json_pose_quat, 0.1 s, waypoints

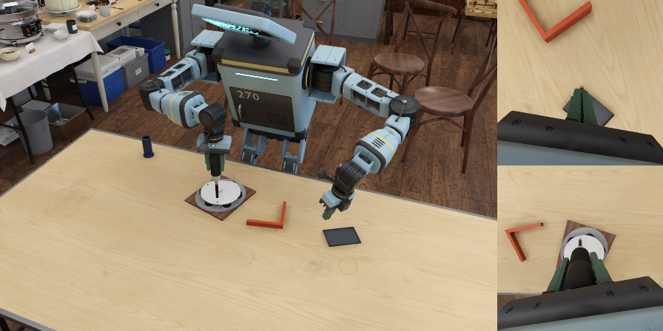R 487 -28 192, 0 0 -100, 26 -97 0, 38. L 466 379 79, -5 -28 -96, -83 54 -11, 2. Base. Camera 1605 540 1090, -76 -30 -58, -37 93 0
{"right": {"position": [0.487, -0.028, 0.192], "rotation": [0.002, 0.992, 0.130, -0.001], "gripper": 0.038}, "left": {"position": [0.466, 0.379, 0.079], "rotation": [0.090, 0.466, -0.873, 0.113], "gripper": 0.002}, "base": [0.000, 0.000, 0.000]}

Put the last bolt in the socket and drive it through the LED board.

{"right": {"position": [0.486, -0.028, 0.197], "rotation": [0.002, 0.992, 0.124, -0.002], "gripper": 0.020}, "left": {"position": [0.458, 0.306, 0.079], "rotation": [0.163, 0.471, -0.845, 0.192], "gripper": 0.000}}
